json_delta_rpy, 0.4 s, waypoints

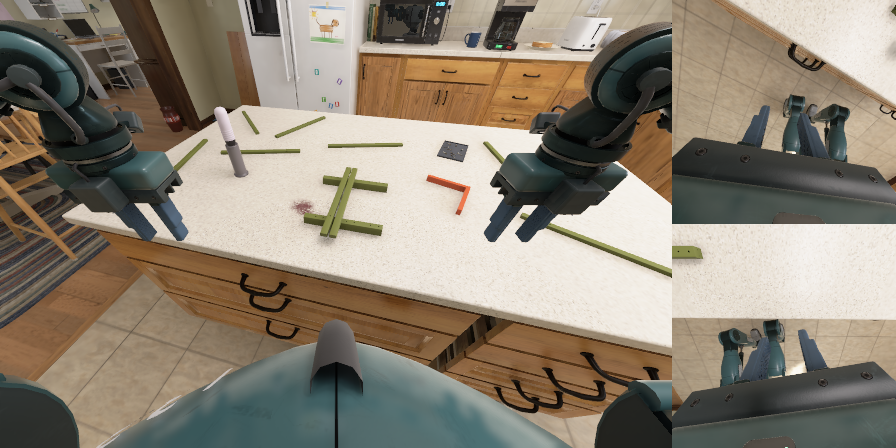R 345 -265 179, 0 0 -100, 0 -100 0, 40. L 346 266 180, -1 0 -100, 1 -100 0, 40. Base. Head 0 45. Camera 111 0 430, 71 0 -71, 0 -100 0

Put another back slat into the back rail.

{"right": {"position": {"x": 46.3, "y": -54.3, "z": -29.2}, "rotation": {"roll": 0.1, "pitch": 0.1, "yaw": -26.9}}, "left": {"position": {"x": 0.1, "y": 0.2, "z": -0.1}}, "head": {"pan": -0.1, "tilt": 0.0}}
